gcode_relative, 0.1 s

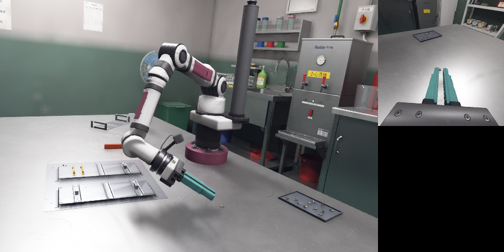R 235 321 35, -67 59 -45, 66 75 0, 10. Camera 711 862 376, -57 -79 -22, -82 56 10

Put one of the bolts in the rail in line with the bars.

G91 G1 X0.0 Y-1.2 Z-1.8 A1.6 B1.4 C0.0 S9.9
